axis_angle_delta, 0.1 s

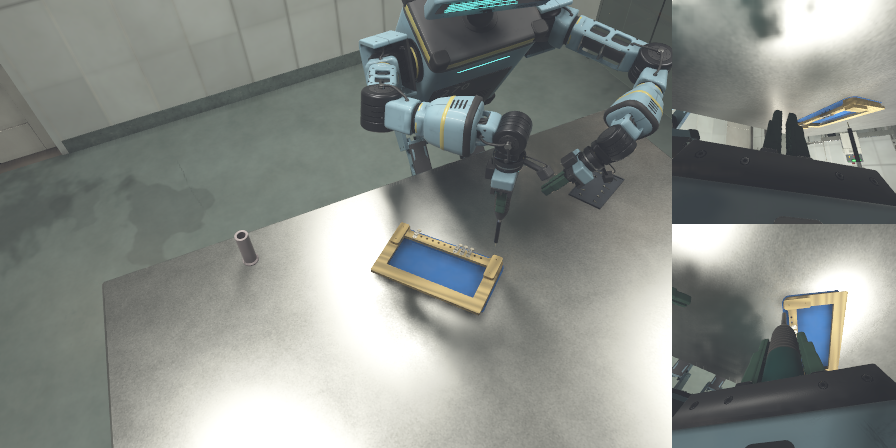R 595 -185 237, 1 1 -100, 72 -69 0, 36. L 495 34 87, -22 -68 -70, 82 -52 25, 8. Base. Camera 1320 -745 1197, -65 14 -75, 33 93 -12

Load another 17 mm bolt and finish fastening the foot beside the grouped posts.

right position: 1.5 -0.5 -1.4; rotation: 0.04 -1.00 0.01 0.5; gripper: 0.0
left position: 0.3 5.3 -0.8; rotation: 0.72 -0.60 -0.34 14.7; gripper: 0.9
base: 0.0 0.0 0.0
